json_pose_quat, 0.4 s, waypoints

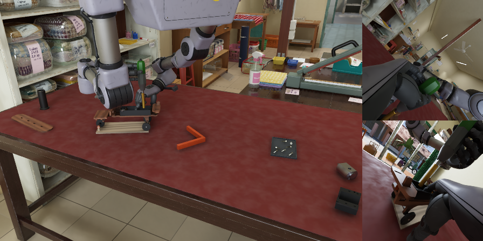R 435 -55 819, -13 43 -89, -24 86 45, 71, tips 15 -12 123, 26 104 124, 5 44 74, -11 40 66, -27 38 59. L 395 -35 1031, -49 -87 0, -87 49 -4, 27, tips 15 -24 124, 22 -66 125, 5 -67 125, -13 -67 121, -31 -61 109. Base. Camera -769 480 1391, 77 -47 -43, -53 -85 -1
{"right": {"position": [0.435, -0.055, 0.819], "rotation": [0.033, 0.133, -0.964, -0.230], "gripper": 0.071, "thumb": [0.015, -0.012, 0.123], "index": [0.026, 0.104, 0.124], "middle": [0.005, 0.044, 0.074], "ring": [-0.011, 0.040, 0.066], "little": [-0.027, 0.038, 0.059]}, "left": {"position": [0.395, -0.035, 1.031], "rotation": [0.603, 0.343, -0.617, 0.371], "gripper": 0.027, "thumb": [0.015, -0.024, 0.124], "index": [0.022, -0.066, 0.125], "middle": [0.005, -0.067, 0.125], "ring": [-0.013, -0.067, 0.121], "little": [-0.031, -0.061, 0.109]}, "base": [0.000, 0.000, 0.000]}

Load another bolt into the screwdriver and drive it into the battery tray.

{"right": {"position": [0.434, -0.057, 0.815], "rotation": [0.032, 0.133, -0.966, -0.221], "gripper": 0.057, "index": [0.024, 0.091, 0.127], "ring": [-0.011, 0.040, 0.065]}, "left": {"position": [0.395, -0.036, 1.031], "rotation": [0.603, 0.339, -0.622, 0.368], "gripper": 0.013, "thumb": [0.020, -0.057, 0.112], "index": [0.021, -0.047, 0.118], "middle": [0.005, -0.059, 0.123], "ring": [-0.015, -0.064, 0.120], "little": [-0.033, -0.060, 0.109]}, "base": [0.000, 0.000, 0.001]}
